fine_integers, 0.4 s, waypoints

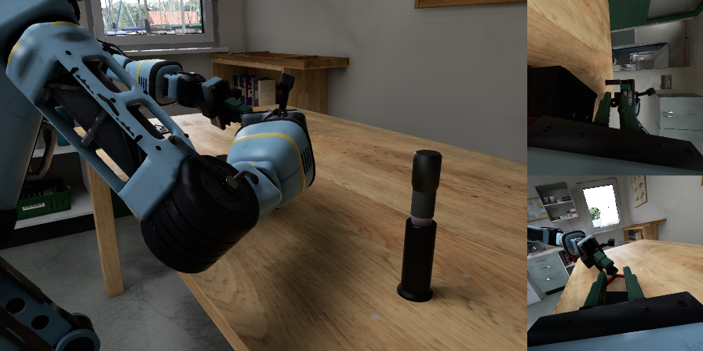R 493 -46 185, 27 96 0, 96 -27 0, 30. L 498 25 175, 25 -95 -18, -28 -25 93, 16. Base. Camera 50 -855 356, 46 83 -31, 87 -49 -2
49257,-4553,18459,-14102,-10647,-14116,2982,49808,2475,17483,17710,-717,4373,1555,0,0,0

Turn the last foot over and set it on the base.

49182,-4802,18515,-14073,-10636,-14126,2982,47757,4336,15618,19816,-8432,6181,0,1,13,0
